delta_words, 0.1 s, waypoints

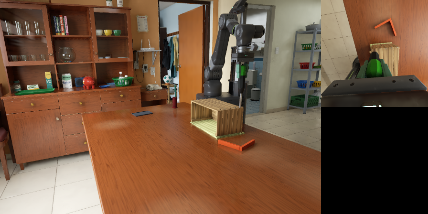R 436 114 1144, 0 100 0, -94 0 -34, 33. Base. Camera 1210, -1 23 97, 100 3 0

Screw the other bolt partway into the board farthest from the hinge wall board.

R right 1 up 8 tipaway 0 close 33 B500500500
